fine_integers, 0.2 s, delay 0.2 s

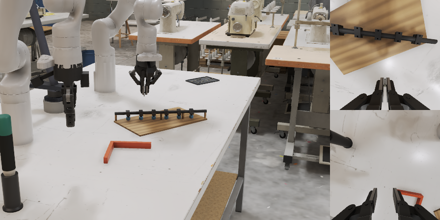R 349 -481 932, 0 -1 -100, -45 89 -1, 34. L 349 79 865, -10 13 -99, -84 -54 1, 6. Camera 946 -1486 1326, -30 90 -31, 95 32 1
34854,-48133,93156,-7328,30521,-125,3423,34894,7929,86547,-26820,14746,2285,575

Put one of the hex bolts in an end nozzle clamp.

34849,-48143,93129,-7329,30520,-99,3422,34163,-1253,86351,-25248,15182,4234,37
